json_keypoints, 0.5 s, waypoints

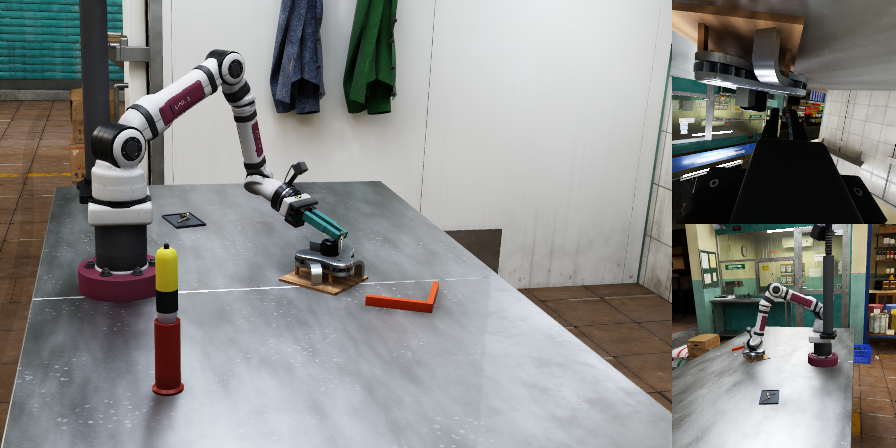R 455 33 848, 60 -73 -32, 77 64 -3, 13. Camera -17 -1705 1391, 25 93 -28, 97 -25 4
{"arm": {"points": [383.3, 120.9, 885.7, 442.4, 22.0, 848.2, 468.1, 43.5, 847.1]}}

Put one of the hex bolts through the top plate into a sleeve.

{"arm": {"points": [382.3, 120.6, 883.9, 446.8, 26.1, 846.2, 462.1, 39.0, 845.5]}}
